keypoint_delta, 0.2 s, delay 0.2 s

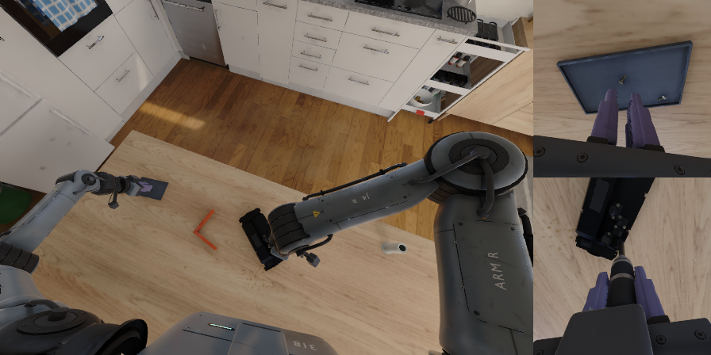R 53 645 22, 1 100 -1, 41 1 91, 30. L -582 817 282, 11 95 28, -84 -6 53, 15. Base. Head 10 68. Camera 860, 0 93 38, 100 0 0

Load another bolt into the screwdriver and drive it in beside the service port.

R500499500512501527488500474 L504497507503503491473509476 B500500500 E501500
